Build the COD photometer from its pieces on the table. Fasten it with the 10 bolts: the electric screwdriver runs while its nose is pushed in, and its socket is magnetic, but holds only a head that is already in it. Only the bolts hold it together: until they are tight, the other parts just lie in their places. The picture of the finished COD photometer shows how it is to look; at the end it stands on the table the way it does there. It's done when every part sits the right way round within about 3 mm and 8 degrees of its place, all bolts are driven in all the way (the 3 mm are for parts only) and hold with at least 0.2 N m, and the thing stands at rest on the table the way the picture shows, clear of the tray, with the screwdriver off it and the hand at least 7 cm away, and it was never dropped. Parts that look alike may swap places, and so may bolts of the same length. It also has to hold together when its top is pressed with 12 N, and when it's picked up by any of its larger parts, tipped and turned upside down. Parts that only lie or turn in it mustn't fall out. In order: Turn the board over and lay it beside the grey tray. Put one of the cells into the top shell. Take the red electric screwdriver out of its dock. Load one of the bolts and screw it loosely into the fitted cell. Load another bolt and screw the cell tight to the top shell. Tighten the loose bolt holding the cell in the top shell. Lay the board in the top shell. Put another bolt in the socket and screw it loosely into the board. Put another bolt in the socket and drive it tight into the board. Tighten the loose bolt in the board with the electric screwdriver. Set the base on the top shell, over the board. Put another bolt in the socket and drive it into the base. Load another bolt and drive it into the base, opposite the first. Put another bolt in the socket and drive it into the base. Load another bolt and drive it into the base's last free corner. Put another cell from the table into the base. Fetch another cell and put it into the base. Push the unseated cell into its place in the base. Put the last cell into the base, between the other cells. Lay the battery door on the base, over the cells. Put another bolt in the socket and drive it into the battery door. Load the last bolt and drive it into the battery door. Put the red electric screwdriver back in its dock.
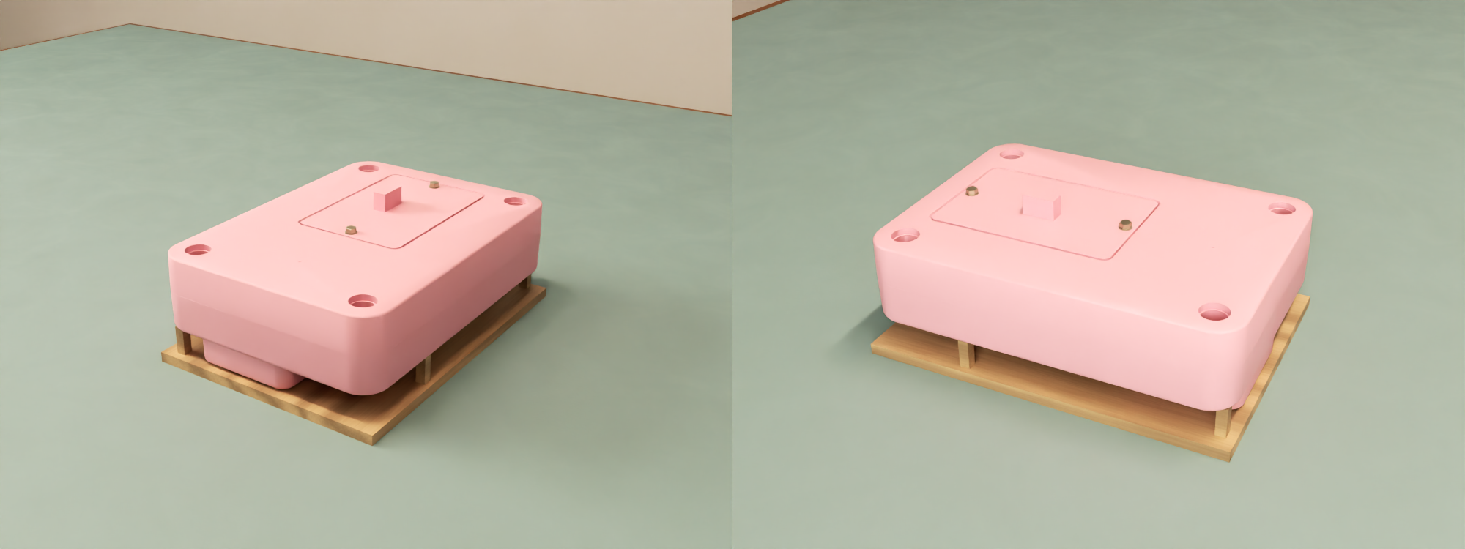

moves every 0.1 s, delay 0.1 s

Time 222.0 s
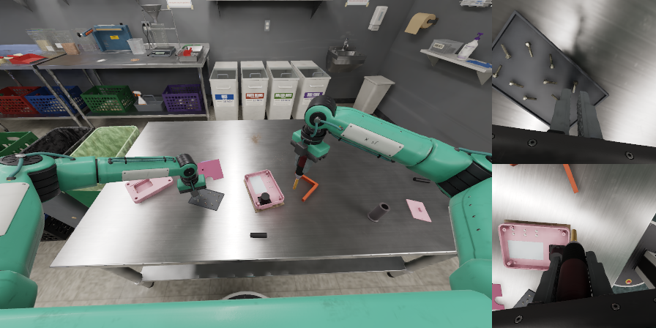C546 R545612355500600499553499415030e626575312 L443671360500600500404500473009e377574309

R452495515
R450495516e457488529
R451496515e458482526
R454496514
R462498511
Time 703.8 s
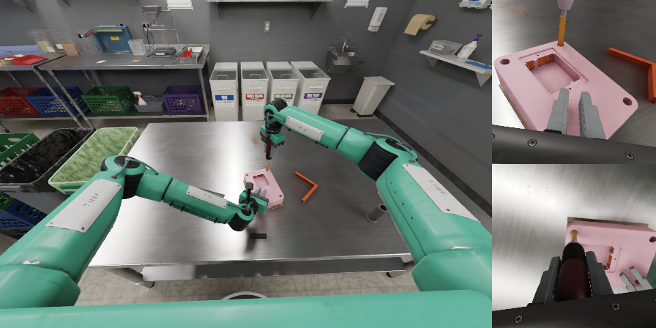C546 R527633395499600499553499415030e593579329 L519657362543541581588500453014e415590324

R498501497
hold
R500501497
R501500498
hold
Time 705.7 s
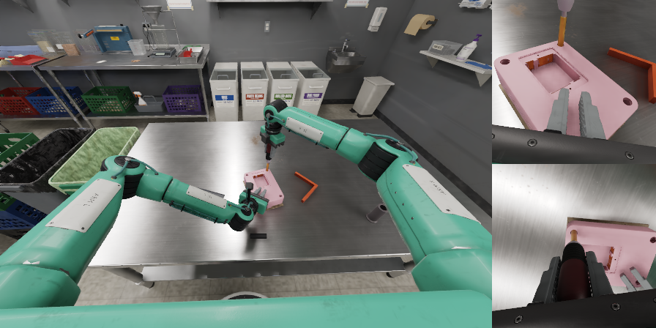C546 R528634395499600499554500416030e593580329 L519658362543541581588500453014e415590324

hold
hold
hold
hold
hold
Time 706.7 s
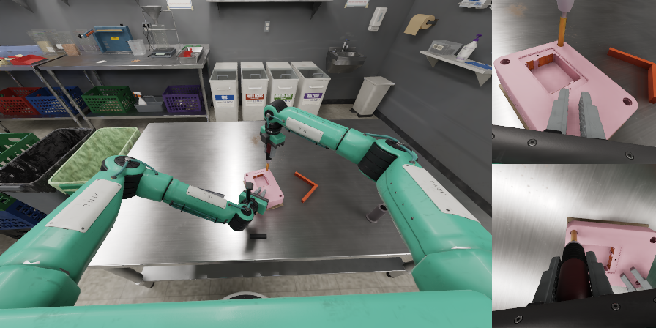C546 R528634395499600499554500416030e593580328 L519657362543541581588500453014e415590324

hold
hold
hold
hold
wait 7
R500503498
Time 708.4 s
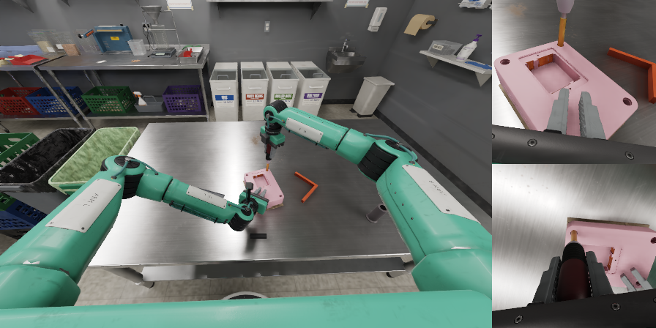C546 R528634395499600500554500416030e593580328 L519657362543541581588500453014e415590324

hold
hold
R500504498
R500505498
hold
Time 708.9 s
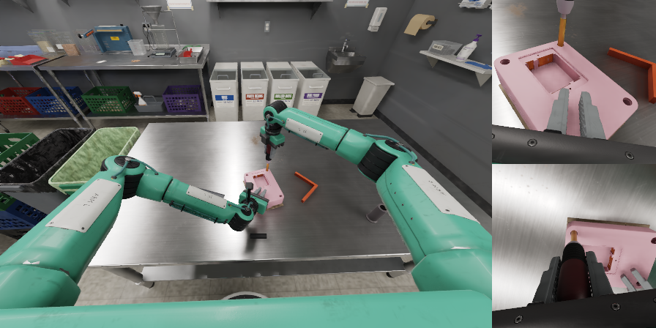C546 R528635395499600500554500416030e593580328 L519658362543541581588500453014e415590324

hold
hold
R500505499
hold
hold
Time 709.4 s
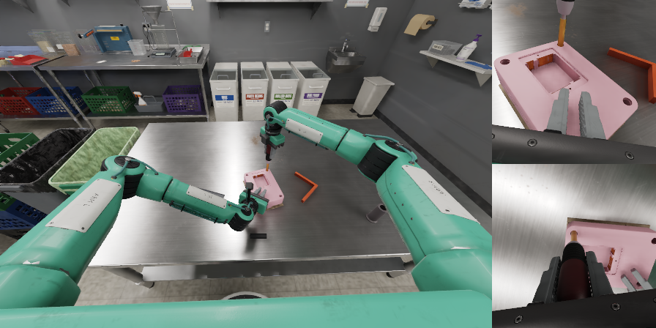C546 R528635395499600500554500416030e593580329 L519657362543541581588500453014e415590324

hold
R500505499
hold
hold
R500505498
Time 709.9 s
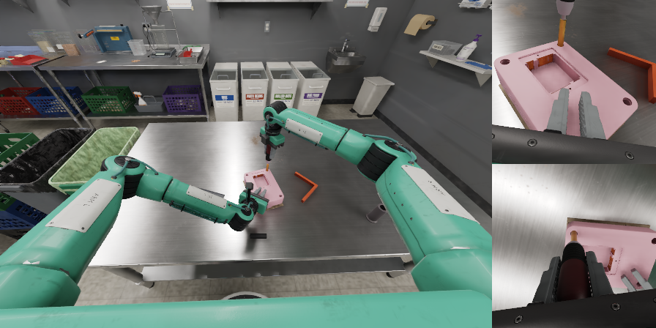C546 R528635395499600500554500416030e593580329 L519657362543541581588500453014e415590324

hold
hold
R500505499
hold
R500505499
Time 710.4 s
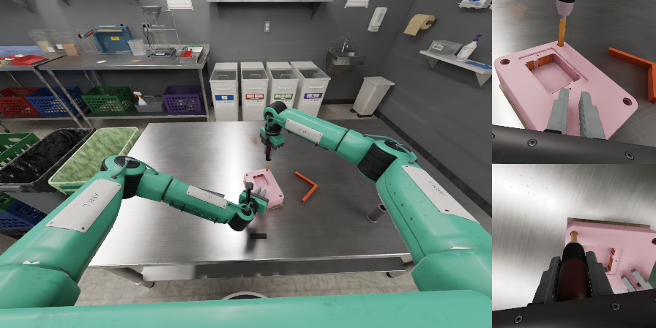C546 R528635395499600500554500416030e593580329 L519657362543541581588500453014e415590324

hold
hold
R500506498
hold
R500505499
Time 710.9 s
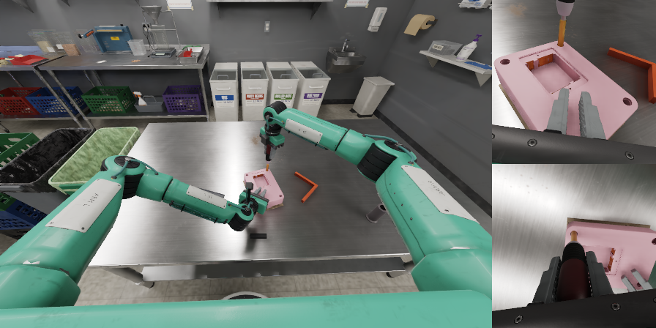C546 R528635395499600500554500416030e593580329 L519657362543541581588500453014e415590324

hold
hold
hold
hold
hold
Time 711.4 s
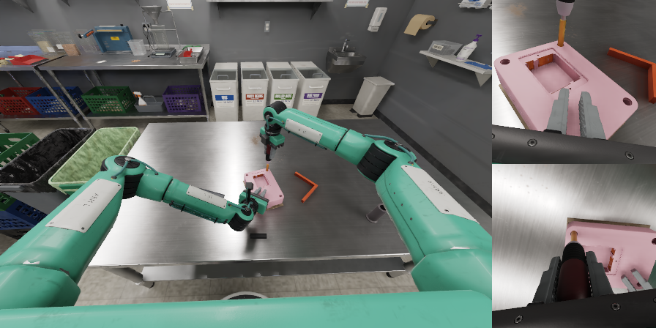C546 R528635395499600499554500416030e593580329 L519657362543541581588500453014e415590324

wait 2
L500501500
R501503498 L500503500
R501502498 L500505500
L500504500
R501501499 L500502499
R501500499
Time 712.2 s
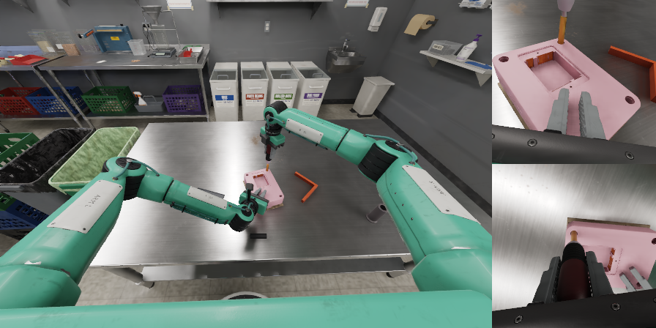C546 R528635395499600500554501416030e594580328 L520659362543541581588500453014e415591323

R501498499
R500496498
R501493498
R501488499
R500486499
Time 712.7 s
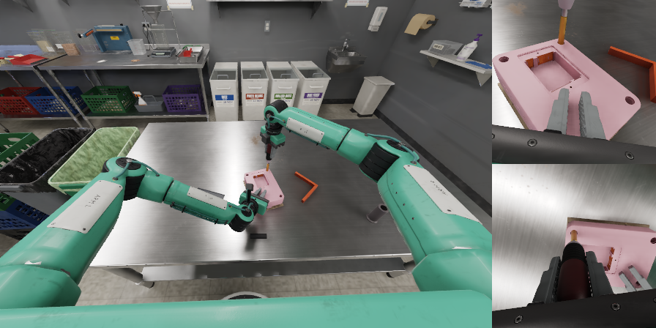C546 R528632395498600499553500416030e594579328 L520659362543540581588500453014e415591323

hold
R499497498
hold
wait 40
R500496499 L499499498
R500488499 L497489495
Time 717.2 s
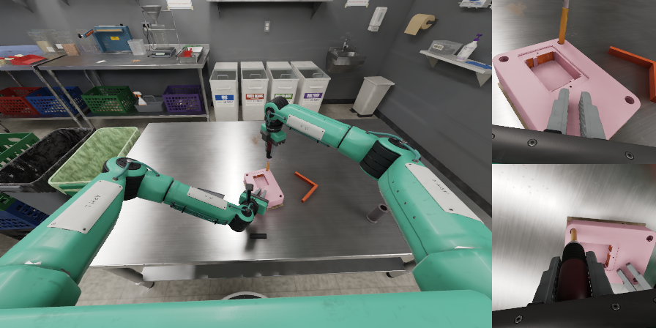C546 R528631395499600499553500416030e594578328 L520659362543540581588500453014e415591323

R499479498 L495477492499500500500
R499473498500501500500 L492470491497499500500
R499473498 L488474492492498501500
R499476499 L480489497481495501500
R498481499 L473504501471491500503e483470501
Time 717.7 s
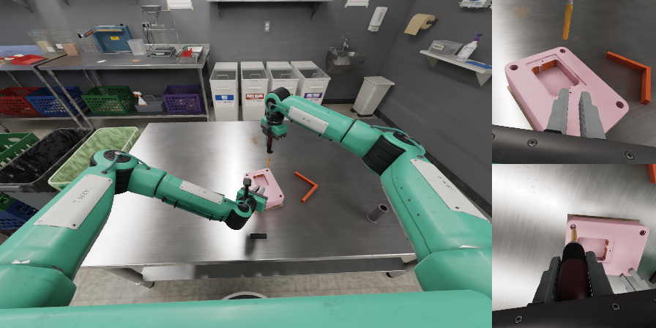C546 R528620395499600499553500415030e594573329 L515649359541548578589497455014e409581324

R499488499 L471510503468485497500
L472509502469481494497
L475508500472477492500
L477506500474474491500
L478506500477472491500
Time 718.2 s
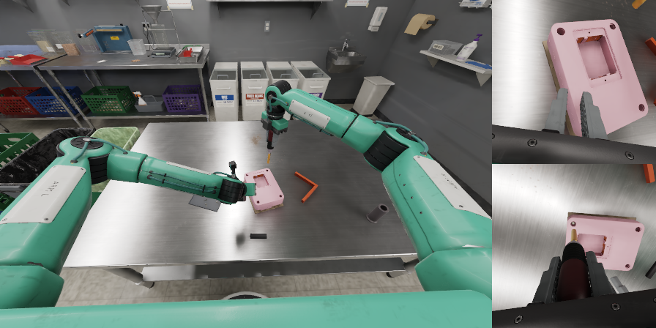C546 R528617394499600499553500415030e594572329 L501654360527581553596472494017e400574322

L478506501479470491504
L481507500481469491500e492508495
L483506500483468492500
L484505500485467493500
L484505500486466493500
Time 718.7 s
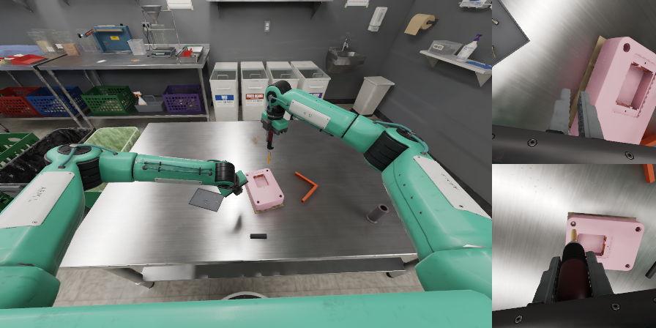C546 R528617394499600499553500415030e594572329 L491657360517593534576466556011e396579319

L485504501487465493500
L486504501488465494500
L487504500490465495500e498509497
L487504500491465495500
L488502501491465495500
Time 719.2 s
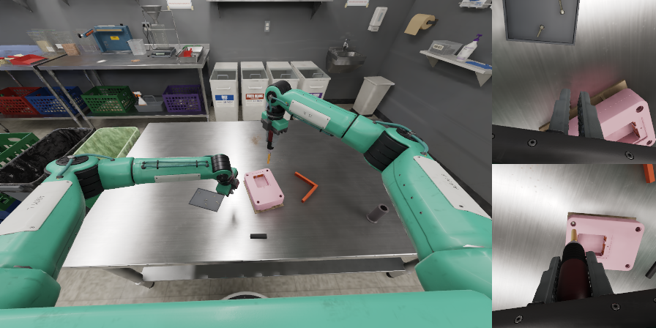C546 R528617394499600499553500415030e595572329 L484659361511597521522477595011e393584317

L488502501492464496503
L487503500493464497500
L488503499493463497496e499508496
L489503500494463497500
L489503501494463497500
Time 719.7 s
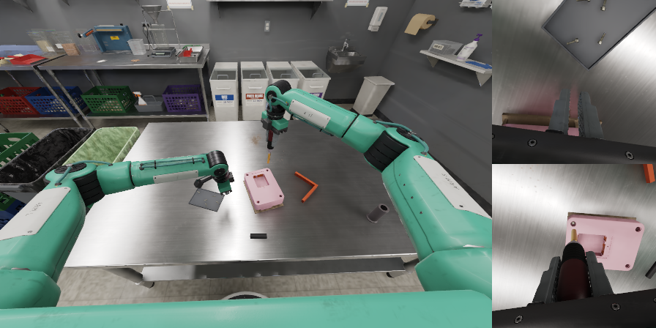C546 R528617394499600499553500415030e595572329 L478662362506599513457491590009e392589314

L489503501495463497500
L489501501495463498500e499507498
L490501500496463499500
L491501501496463499500
L491502500497463498500
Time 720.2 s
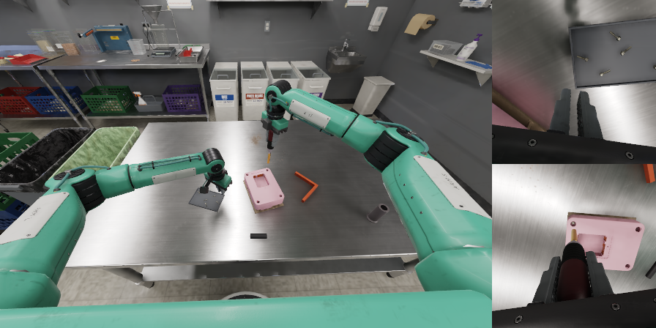C546 R528616394499600499553500415030e595571329 L472662363503600507410500543009e390593312

L491503500497463499500e500507496
L491503500497463499500
R500498499 L492501501497462499500
L492502501498462499500
L491502501498462500500e501507497
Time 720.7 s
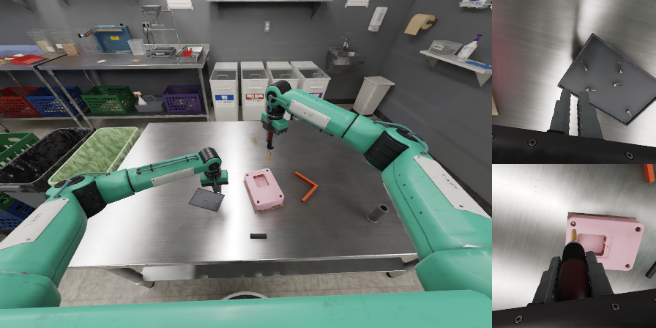C546 R528617394499600499553500415030e594572329 L468664363502600503403503476009e390598309

L491502501498463500500
L492501501499463500500
L492501501499462500500
L492501501499463500500e500506497
L492502500499463500500
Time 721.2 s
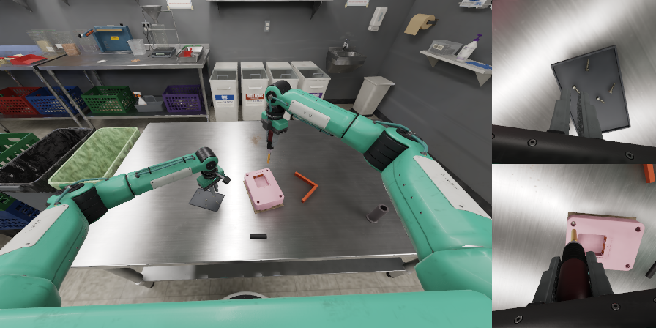C546 R528617394499600499553500415030e594572329 L463666365501600501440501420009e389602307

L492502500500463500500
L493504500500465500500
L495507501499470500500
L499513500499483500500
L501517499500494501500e507506500
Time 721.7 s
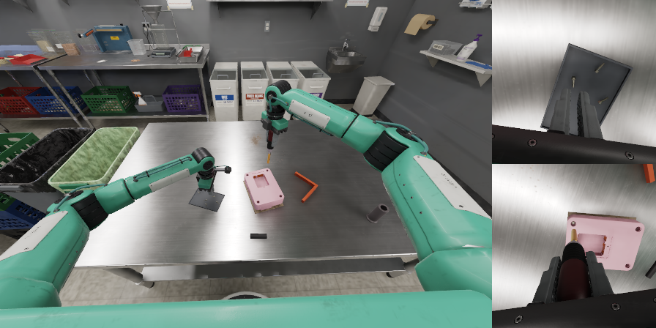C546 R528617394499600499553500415030e595572329 L459669366500600499496500400009e389606304

L501512499501499501500
hold
hold
hold
hold
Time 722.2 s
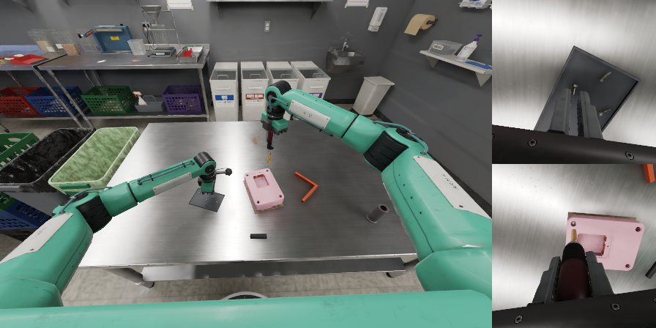C546 R528617394499600499553500415030e594572329 L460673365500600500498500400009e390607304

hold
hold
L500499499
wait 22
L499503499
L499507499500499500500
L499509499
L499508500
L499505500
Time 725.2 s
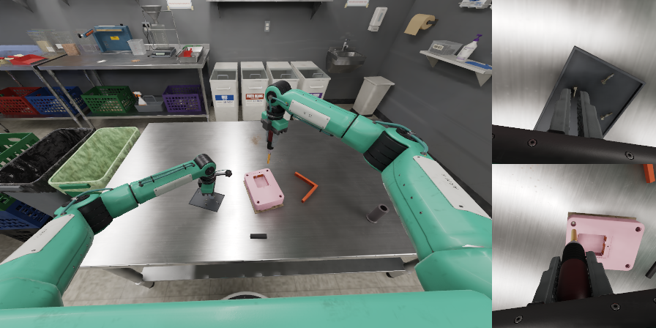C546 R528617394499600499553500415030e594572329 L459677366500600500499500400009e391609304

hold
hold
L500499499500499500491
hold
L500499499500500500500
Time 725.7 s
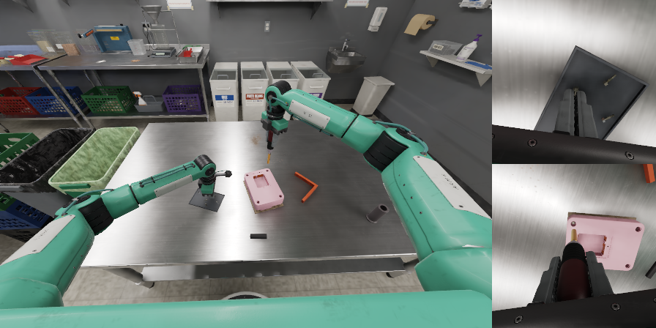C546 R528617395499600499553500415030e594572329 L459677366500600500500500400002e391609304

hold
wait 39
L500498499
L499489499500501500500
L499479500500504500500
L500480499501515500500
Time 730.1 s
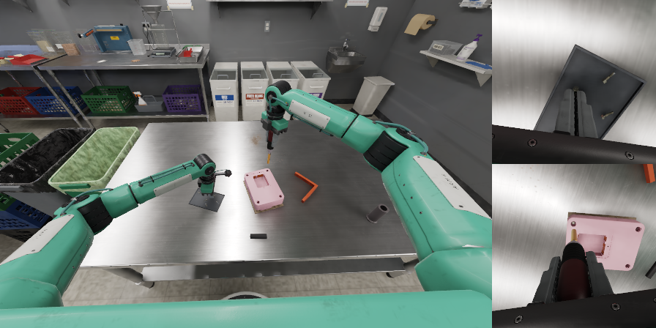C546 R528617394499600499553500415030e594572329 L459673366500600500497500400002e390607304

L501490497501526500500e497489505
L503496496501534500500
L504497497501536500500
L504498497501537500500
L503497497501537500500
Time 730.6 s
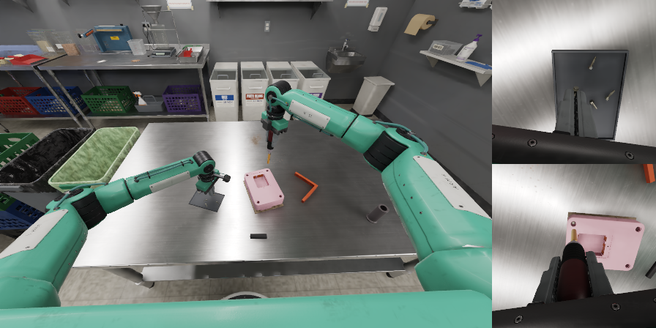C546 R528617394499600499553500415030e594572329 L460671365500600502443502418002e388603306

L503497497501537501500e500491506
L504497497502536501500
L504496498502536501500
L504497497502537501500
L504497498503537501500e500490504
